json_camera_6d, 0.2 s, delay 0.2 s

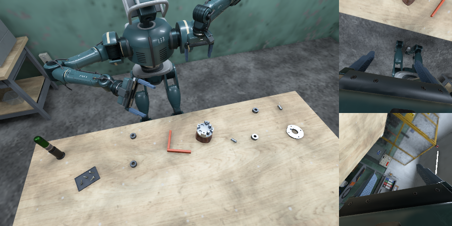R -88 -47 684, 86 40 -30, 34 -91 -24, 110. L 148 -294 896, 6 60 80, -98 20 -8, 110. Base. Camera 907, -5 -60 -80
{"right": {"position": [-0.088, -0.047, 0.684], "rotation": [0.371, -0.105, 0.923, 0.338, -0.910, -0.240], "gripper": 0.110}, "left": {"position": [0.148, -0.294, 0.896], "rotation": [0.204, 0.776, -0.596, -0.977, 0.197, -0.078], "gripper": 0.110}, "base": [0.000, 0.000, 0.000]}

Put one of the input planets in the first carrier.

{"right": {"position": [-0.191, 0.010, 0.660], "rotation": [0.809, -0.488, 0.329, 0.127, -0.402, -0.907], "gripper": 0.110}, "left": {"position": [0.148, -0.294, 0.896], "rotation": [0.205, 0.776, -0.596, -0.977, 0.198, -0.078], "gripper": 0.110}, "base": [0.000, 0.000, 0.000]}
